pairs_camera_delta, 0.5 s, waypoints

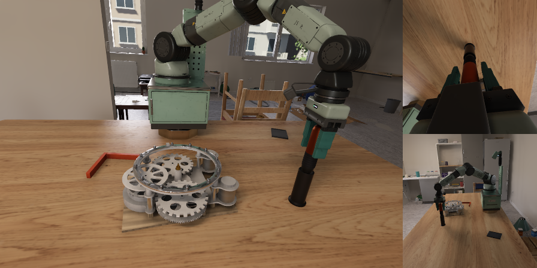R 286 35 522, -6 91 40, -1 40 -92, 52. Camera 1158, 6 -92 -40

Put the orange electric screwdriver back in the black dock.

position x=+3 y=-47 z=-22
